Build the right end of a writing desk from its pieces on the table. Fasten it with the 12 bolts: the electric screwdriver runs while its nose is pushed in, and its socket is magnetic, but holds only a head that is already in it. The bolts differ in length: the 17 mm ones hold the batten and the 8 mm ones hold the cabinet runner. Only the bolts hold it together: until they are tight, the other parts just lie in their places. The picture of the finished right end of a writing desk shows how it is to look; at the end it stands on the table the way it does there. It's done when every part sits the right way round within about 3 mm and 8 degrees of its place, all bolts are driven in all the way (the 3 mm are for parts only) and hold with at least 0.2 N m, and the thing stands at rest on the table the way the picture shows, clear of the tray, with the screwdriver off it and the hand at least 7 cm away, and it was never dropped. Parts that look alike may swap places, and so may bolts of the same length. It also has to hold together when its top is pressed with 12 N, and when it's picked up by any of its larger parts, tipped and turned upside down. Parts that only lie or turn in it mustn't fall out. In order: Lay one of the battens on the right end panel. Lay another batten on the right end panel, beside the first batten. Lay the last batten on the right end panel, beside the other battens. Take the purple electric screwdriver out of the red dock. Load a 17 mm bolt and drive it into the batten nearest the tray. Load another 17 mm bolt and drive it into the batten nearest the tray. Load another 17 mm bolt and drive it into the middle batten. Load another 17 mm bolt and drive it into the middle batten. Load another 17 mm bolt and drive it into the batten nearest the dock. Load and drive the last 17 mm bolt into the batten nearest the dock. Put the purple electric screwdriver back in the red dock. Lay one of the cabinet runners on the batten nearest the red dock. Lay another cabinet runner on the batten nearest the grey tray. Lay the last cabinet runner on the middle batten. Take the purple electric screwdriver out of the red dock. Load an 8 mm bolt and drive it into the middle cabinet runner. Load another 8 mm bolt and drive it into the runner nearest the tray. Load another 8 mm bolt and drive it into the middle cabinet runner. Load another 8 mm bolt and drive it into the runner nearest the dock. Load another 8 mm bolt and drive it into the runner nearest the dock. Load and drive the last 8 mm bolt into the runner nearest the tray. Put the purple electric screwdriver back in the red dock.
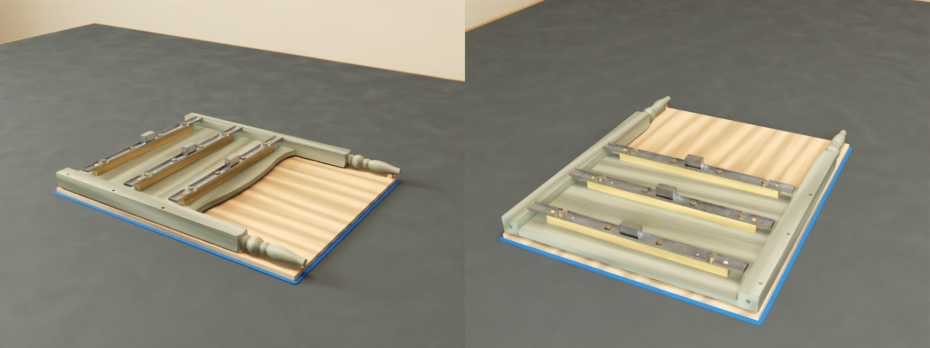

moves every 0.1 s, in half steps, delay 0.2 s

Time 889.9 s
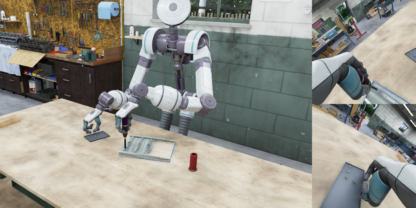C519 R395706690499600500412499452000t524544633i527573636m509554593e453678809 L456671631503600501572497570023t520470652i534428654m508425654e582645674

hold
L499488502
hold
hold
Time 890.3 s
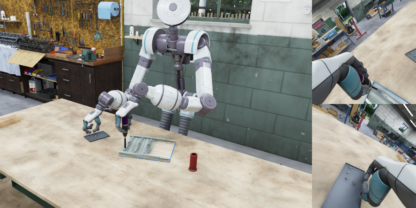C519 R395706689499600500412499452000t524544633i527573636m509554593e453677809 L456669631503600501572497569023t521470653i535428654m510425654e582645673

hold
Lt505463488
hold
hold
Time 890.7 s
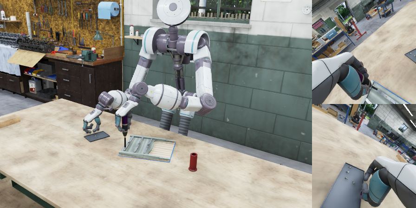C519 R395706689499600500412499452000t524544633i527573636m509554593e453677809 L456669631504600502572496569023t521470653i535428654m510425654e582644673

hold
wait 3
Lm498518491
hold
hold
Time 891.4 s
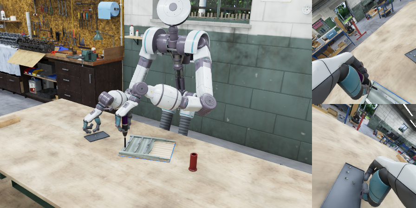C519 R395706689499600500412499452000t524544633i527573636m509554593e453677809 L456669631504600502572496569023t521470653i535428654m510425654e582644673

hold
hold
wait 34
R503500497500504500500
R510502492500510500500
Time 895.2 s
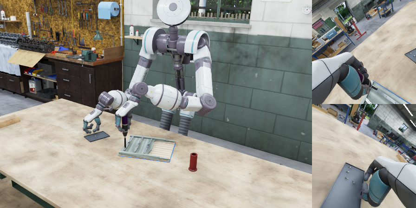C519 R395706690499600500412499452000t524544633i527573636m509554593e453677809 L456669631504600502572496569023t521470653i534428654m509425654e582644673

R517502481500518500500e512500473
R525502474500526500500e500496467
R526504472500528500500e489492466
R521508477500524500500e485490471
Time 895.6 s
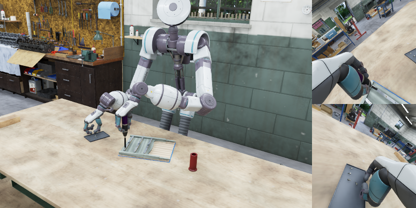C519 R398706686500600500407500463000t524544633i527573636m509554593e455677804 L456669631504600501572496569023t521470653i534428654m509425654e582644673

R513508486500516500500e487490481
R505510494500508500500 Lt504464487
R503510499
R500508500
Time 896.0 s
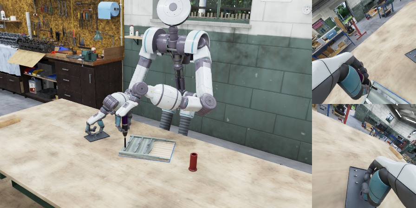C519 R401708683499600500403499476000t524544633i527573636m509554593e453676800 L456669631504600502572496569023t521470653i534428654m509425654e582644673

hold
hold
hold
hold
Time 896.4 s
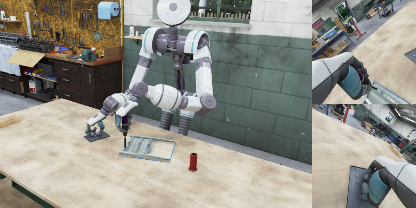C519 R401709683500600500403500476000t524544633i527573636m509554593e453676800 L456669631504600502572496569023t521470653i534428654m508425654e582644673

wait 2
R501502503
hold
R501502503
R502504501t500502500i500498500
Rt500505500i500495500
R500502500
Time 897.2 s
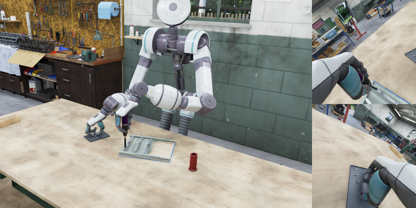C519 R401709683499600500403499476000t524544633i527573635m509554593e453676801 L456669631504600502572496569023t521470653i534428654m508425654e582644673

Rt500504500i500496501
Rt500504500i500496501
Rt500499500i500500501
R502502501t500502499i500498499m500500498
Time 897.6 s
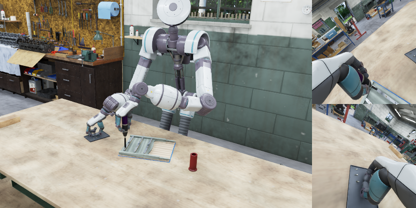C519 R401709683499600500403499476000t524549633i528567635m509554593e453676801 L456669631504600502572496569023t521470653i534428654m508425654e582644673

Rt501503498i501497498m500499496
hold
Rm500500496
Rm500500496
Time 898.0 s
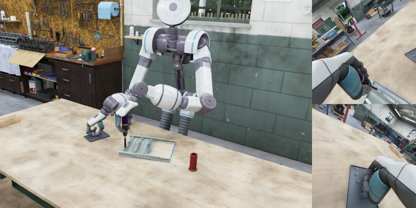C519 R401710683500600500403499476000t524550632i528566635m509554590e454676801 L456669631504600502572496569023t521470653i534428654m508425654e582644673

Rm500500496
Rm500500497
Rm500501498
hold
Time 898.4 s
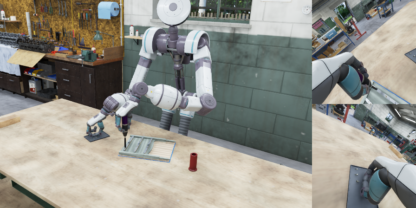C519 R401710683500600500403499476000t524550632i528566635m509554586e454676801 L456669631504600502572496569023t521470653i534428654m508425654e582644673

Re586522466
R500500500
R506498501m500500501e525506489
R497492501e475494506
R497490501m500500502e472492505
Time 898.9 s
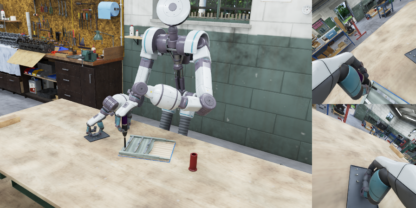C519 R402710683501600499403500475000t524550632i528566634m509555584e464679797 L456669631504600502572496569023t521470653i534428654m508425654e581645673

R500492500
R501492498e487496501
hold
R500498500
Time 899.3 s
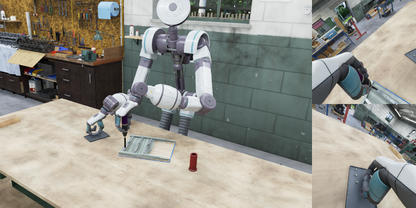C519 R401708683500600500403499476000t524550632i528566635m509555586e460678798 L456669631504600502572496569023t521470653i534428654m508425654e582645673

Lt503464488
hold
hold
hold
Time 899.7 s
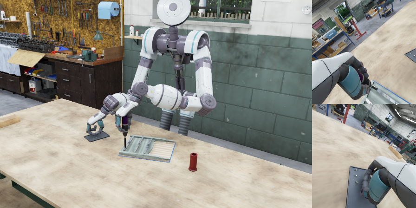C519 R401708683499600500403499476000t524550632i528566635m509555586e459678799 L456669631504600502572496569023t521470653i534428654m508425654e582645673

R503494499502500501500e491496500
R504488500502498501500t500502499e479494504
R508480497502492505500e464490512
R518480495506486511500
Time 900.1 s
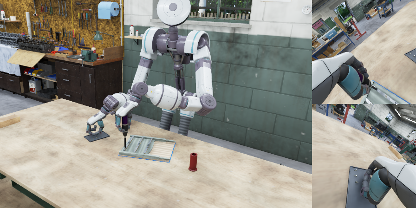C519 R402707683499600500403499475000t524550632i528566635m509555586e457677799 L456669631504600502572496569023t521470653i534428654m508425654e582644673

R524480491509476519500e474492514
R531486490512468527500e487498518
R532492488513462530500
R536498488513460530500
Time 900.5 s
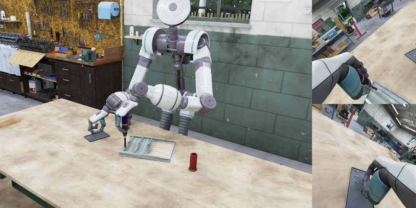C519 R405703682488599504408490462000t524550632i528566635m509555586e452676802 L456669631504600502572496569023t521470653i534428654m508425654e582644673

R535498490510458531500
R535498490507456529500
R535496490502452525500
R537494490499450522500 L500494500
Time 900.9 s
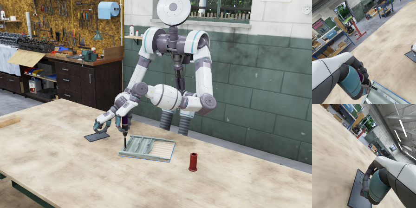C519 R411701679466594506424477439000t524550632i528566635m509555586e448675806 L456669631504600502572496569023t521470653i534428654m508425654e582645673

R538496493500450520500 L499488502
R536498492500450520500 L497480503
R535500491499450522500e444472545 L487472509502500496500
R535500491502450525500 L474466519505500494500
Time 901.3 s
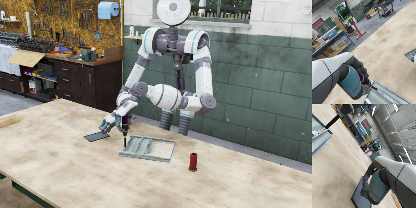C519 R419700676448585491460466415000t524550632i528566635m509555586e438672819 L456668631504600502572496569023t521470653i534428654m508425654e581644673

R533502491503452528500 L455464532512500488500
R530502492503452528500 L439466543516500483500
R529506493503452528500 L424472551520500480500
R529504493506452527500 L420478556521500479500
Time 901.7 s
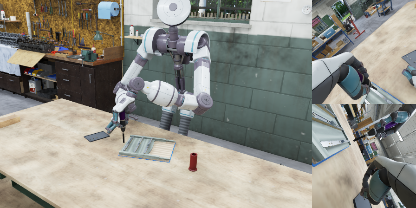C519 R426700673439574472499464407000t524550632i528566635m509555586e428665825 L450662636510599508571488569023t521470653i534428654m508425654e567640671

R530504492506454527500e445456506 L420486556521500479500t504464488e387460508
R528504491505454528500 L425492554520500480500e403444496
R526504492504456526500 L437504546516500483500e428442489
R523504493504462521500 L452514533512500488500e449452490
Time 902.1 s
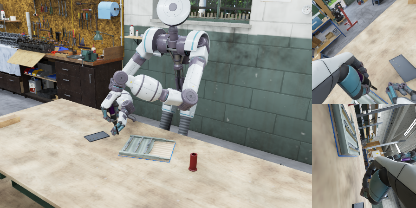C519 R433700671436562453537471412000t524550632i528566635m509555586e417657827 L434658649524594523568467565023t521470653i534428654m508425654e544632671

R516500494504472515500 L469518521507500494500e472468494
R511500496502482510500 L484518510e491484496
R506500496500490504500 L496512505
L500504500
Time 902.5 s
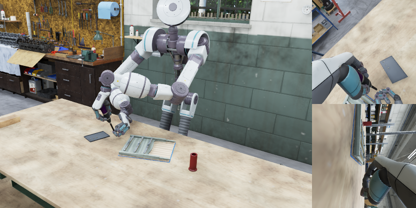C519 R437701669440553440561481423000t524550632i528566635m509555586e411651825 L425661655532590530565456562023t521470653i534428654m508425654e536624670

Rt501502499
R498498499
hold
hold
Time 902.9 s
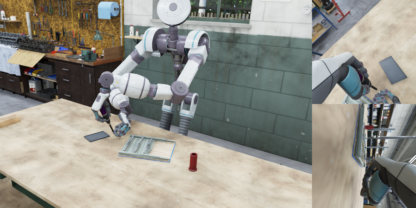C519 R438701669441553438563482425000t524550632i528566635m509555586e410651825 L424662656532590530565456562023t521470653i534428654m508425654e536624670

hold
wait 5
L504504506
L508510510
L513518515
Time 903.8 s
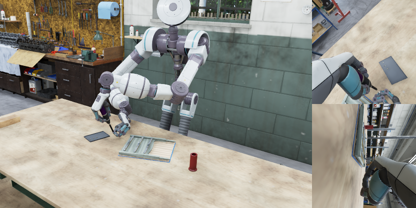C519 R438701669442553438563482425000t524550632i528566635m509555586e410651825 L424663656531590530565457562023t521470653i534428654m508425654e536624670

L512518517
L509518513
L507514508
R500498500 L505510504
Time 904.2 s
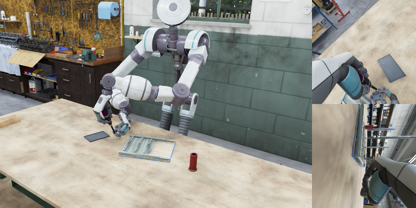C519 R438701669442553438563482425000t524550632i528566635m509555586e410651825 L427667659531590530565457562023t521470653i534428654m508425654e539628670

L503508503
L501504503
L502504501
L502502501
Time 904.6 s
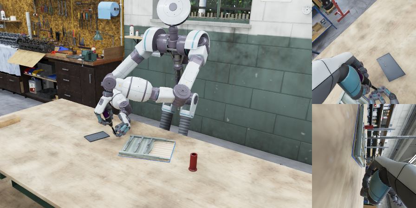C519 R438701669442553438563482425000t525550633i528566635m509555586e410651825 L428669660531590530565457562023t521470653i534428654m508425654e540629671

Lm499518491
hold
hold
hold
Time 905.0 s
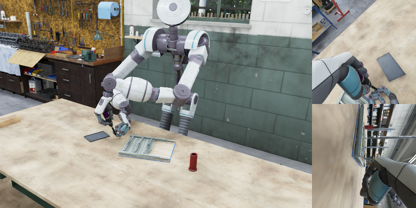C519 R438701669442553438563482425000t525550633i528566635m509555586e410651825 L428669660531590530565457562022t521470653i534428654m508425654e540630671

hold
L500500500
L500500500502506501500
L500500500506518505500
L503498499509530509500
L505498502510534511500
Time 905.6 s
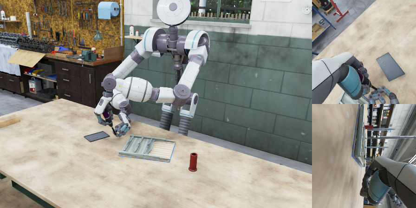C519 R438700669442553438563482425000t525550633i528566635m509555586e410651825 L428669660532590530569456557022t521470653i534428654m508425654e541630671

L505498504512534512500
Ri500497499 L502498505512534512500
R499498502t499504499i500496498 L499498506513534510500
R499500502m500500499 L498500505511534509500
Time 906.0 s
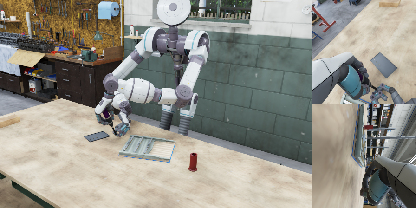C519 R438700669441553438563482425000t525550633i528566635m509555586e410651825 L428669660532590529584459535022t521470653i534428654m508425654e544630670

Rt500505498m500500498 L496500505510534511500
Rt500503499i501498499 L497500501512534512500
Rm500499500 L498500499512534512500
L499500497513534510500
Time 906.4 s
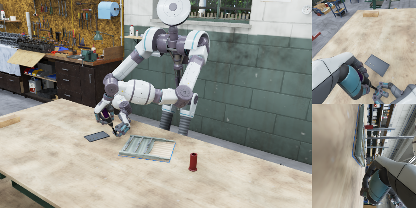C519 R438701669441553438563482425000t525550633i528566635m509555585e410651825 L428669661532591528592464512022t521470653i534428654m508425654e543630670

Ri500497498m500500502 L501498498511534509500
L504498500510534511500
R500500500 L505498502507524508500
L504500502500496500500
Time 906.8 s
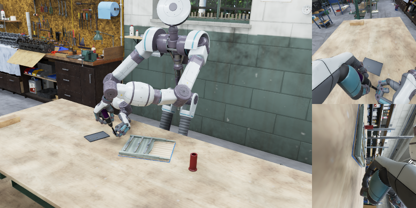C519 R438701669442553438563482425000t525550633i528566635m509554586e410651825 L428669660532591527594473482022t521470653i534428654m508425654e540629671

L499498502493474492500
L500500500490466489500i496517493
L500500500490464489500
L500502500490464489500
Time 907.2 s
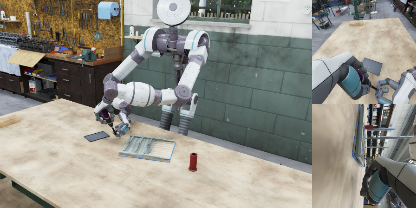C519 R438701669442553438563482425000t525550633i528566635m509555586e410651825 L428669661532591528595469493022t521470653i534428654m508425654e542630671

L500500500488466488500
L500500500488466488500
L500500500487464490500
L500500500487464490500
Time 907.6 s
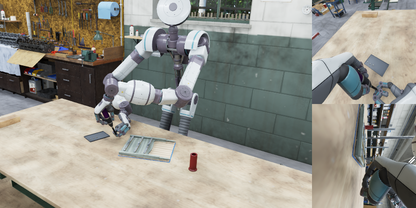C519 R438701669442553438563482425000t525550633i528566635m509555586e410651825 L428669660532590529590461520022t521470653i534428654m508425654e543631671

Rt499503498 L501500498488466488500
L501500498490466489500
L500500500489466491500
Rt499503499 L500500500487466490500
